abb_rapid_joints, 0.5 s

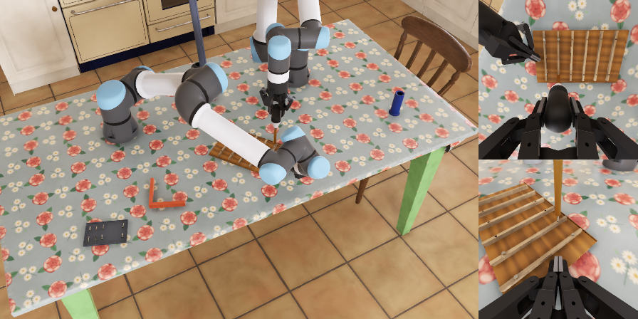R joints 29 66 36 56 67 21, 544 114 792, -76 3 -65, 3 100 1, 0. L joints 23 -1 111 111 90 -29, 438 116 972, 2 0 -100, -79 -61 -1, 36. Camera 1603 -565 2151, -62 28 -73, 42 91 -1
T_ROB_R: MoveAbsJ [29.3,65.8,35.9,56.0,66.7,20.9], vmax, fine, tool0;
T_ROB_R: g_MoveTo 0.0;
T_ROB_L: MoveAbsJ [23.0,-0.6,111.0,111.2,90.5,-29.1], vmax, fine, tool0;
T_ROB_L: g_MoveTo 35.6;

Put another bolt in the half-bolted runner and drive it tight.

T_ROB_R: MoveAbsJ [29.3,65.8,36.3,56.6,66.6,20.9], vmax, fine, tool0;
T_ROB_L: MoveAbsJ [23.0,-0.3,111.6,112.1,90.5,-29.1], vmax, fine, tool0;
T_ROB_L: g_MoveTo 26.4;
